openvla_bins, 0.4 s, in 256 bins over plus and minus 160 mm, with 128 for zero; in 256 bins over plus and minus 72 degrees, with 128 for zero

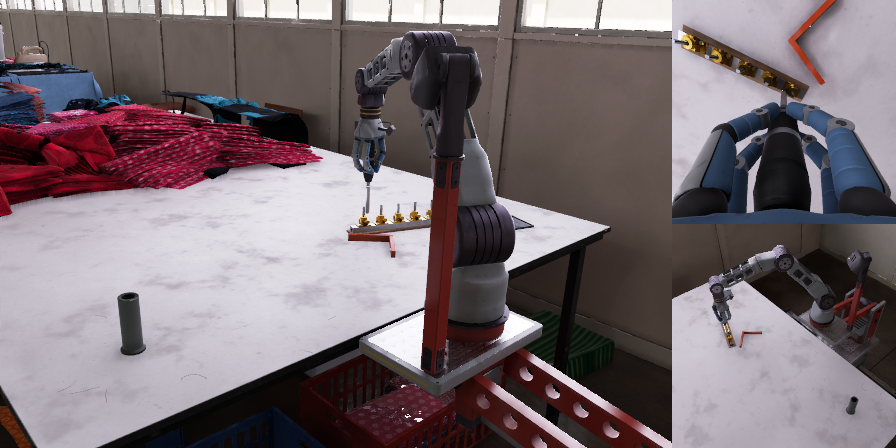R 97 -166 1815, -1 94 33, -67 24 -70, 5, tips 19 -11 146, 18 10 145, -18 11 146, -18 -12 146. Base. Camera 635, 2 -94 -33

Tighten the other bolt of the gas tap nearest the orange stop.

130 134 130 127 128 129 0 128 128 128 128 128 128 128 128 128 128 128 128 128 128 128
